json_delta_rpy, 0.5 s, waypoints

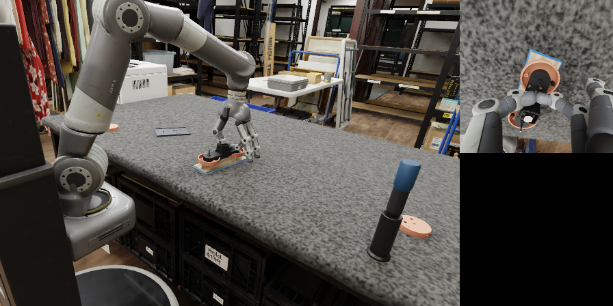R 512 -146 50, -10 -1 -100, 13 -99 -1, 0, tips 0 -11 158, 30 94 176, 0 8 160, -30 94 176. Base. Camera -236 -680 427, 75 53 -40, 60 -80 7

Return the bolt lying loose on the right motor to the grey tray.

{"arm": {"position": {"x": 0.8, "y": 5.6, "z": 4.0}, "rotation": {"roll": 0.0, "pitch": 0.0, "yaw": -0.6}, "thumb": {"thumb_x": 0.0, "thumb_y": 3.8, "thumb_z": -2.0}, "middle": {"middle_x": 0.0, "middle_y": -5.9, "middle_z": -3.0}, "ring": {"ring_x": 0.0, "ring_y": -0.1, "ring_z": 0.1}}}
